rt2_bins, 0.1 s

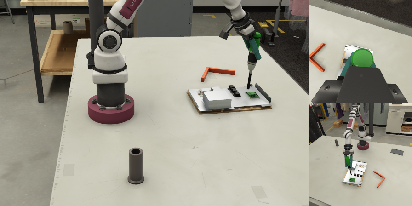R 544 58 955, 49 11 -86, 22 -98 0, 33. Camera 1 -1324 1496, 11 88 -47, 99 -11 2

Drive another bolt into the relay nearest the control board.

0 112 130 130 128 128 138 179
